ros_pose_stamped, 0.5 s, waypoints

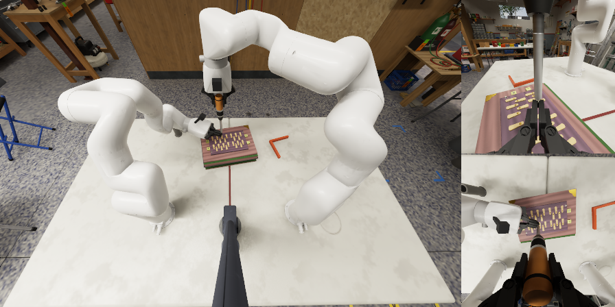R 433 41 373, -1 0 -100, 2 -100 0, 31. L 438 63 158, -25 -96 -13, -97 25 0, 2. Camera -91 -1 794, 53 -1 -85, -1 -100 0
right_pose: {position: {x: 0.4329, y: 0.0408, z: 0.3725}, orientation: {x: -1.000, y: -0.008, z: 0.005, w: 0.001}}
right_gripper: {position: 0.0310}
left_pose: {position: {x: 0.4379, y: 0.0629, z: 0.1577}, orientation: {x: 0.459, y: -0.594, z: 0.403, w: 0.524}}
left_gripper: {position: 0.0019}

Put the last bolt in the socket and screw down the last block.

right_pose: {position: {x: 0.4321, y: 0.0397, z: 0.3718}, orientation: {x: -0.919, y: 0.395, z: 0.005, w: 0.004}}
right_gripper: {position: 0.0000}
left_pose: {position: {x: 0.4379, y: 0.0628, z: 0.1582}, orientation: {x: 0.459, y: -0.594, z: 0.403, w: 0.524}}
left_gripper: {position: 0.0000}
